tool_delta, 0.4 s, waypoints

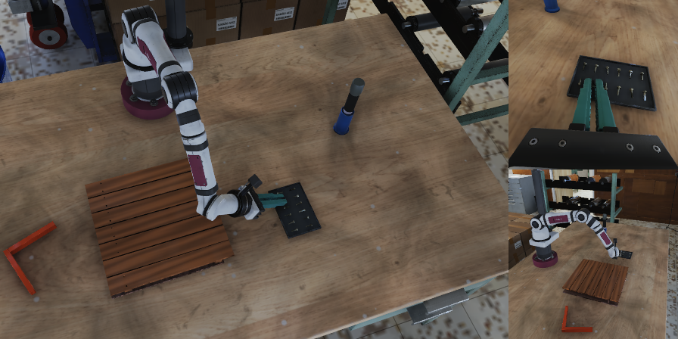R 171 1193 644, 76 53 38, 45 0 -90, 6. Camera 1210, 7 85 52, 100 -8 0

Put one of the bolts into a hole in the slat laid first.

R508506475499493493494
